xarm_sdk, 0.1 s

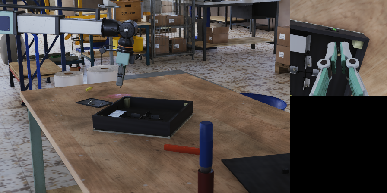R 671 -391 143, -16 13 -98, 50 87 3, 6. Base. Camera 25 -2271 583, 36 90 -25, 92 -38 -2
arm.set_servo_cartesian([670.9, -390.8, 142.9, 178.0, -11.7, 150.4])
arm.set_gripper_position(53)
base.move(0.0, 0.0, 0.0)

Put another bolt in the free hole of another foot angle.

arm.set_servo_cartesian([674.0, -405.5, 141.9, 177.4, -8.1, 138.0])
arm.set_gripper_position(2)
